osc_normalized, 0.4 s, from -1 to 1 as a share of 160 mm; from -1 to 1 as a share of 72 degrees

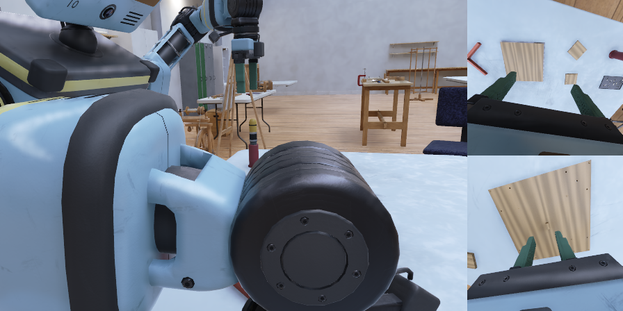R 629 -438 102, -1 1 -100, 84 -54 -1, 40. L 387 321 334, 0 1 -100, 0 100 1, 110. Base. Camera 648 -603 385, -31 92 -24, 95 31 -4

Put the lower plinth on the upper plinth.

[0.010, -0.021, -0.178, 0.000, 0.000, 0.000, 0.52, 0.000, 0.000, 0.000, 0.000, 0.000, 0.000, -1.00, 0.000, 0.000, 0.000]
